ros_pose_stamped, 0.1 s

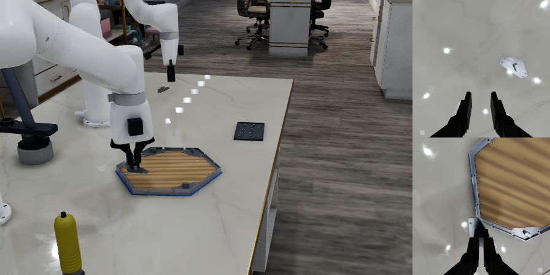R 375 -135 101, -1 -1 -100, 83 56 -2, 7. L 225 666 90, 0 0 -100, -32 95 0, 32. Camera 814 -1153 620, -22 89 -39, 97 23 -2
right_pose: {position: {x: 0.3749, y: -0.1350, z: 0.1013}, orientation: {x: -0.467, y: -0.884, z: 0.008, w: 0.004}}
right_gripper: {position: 0.0068}
left_pose: {position: {x: 0.2254, y: 0.6661, z: 0.0901}, orientation: {x: -0.162, y: 0.987, z: -0.002, w: 0.001}}
left_gripper: {position: 0.0319}

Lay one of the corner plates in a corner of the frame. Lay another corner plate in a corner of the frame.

right_pose: {position: {x: 0.3765, y: -0.1184, z: 0.0738}, orientation: {x: -0.432, y: -0.902, z: 0.000, w: 0.002}}
right_gripper: {position: 0.0000}
left_pose: {position: {x: 0.2011, y: 0.7070, z: 0.0901}, orientation: {x: -0.289, y: 0.957, z: 0.000, w: 0.000}}
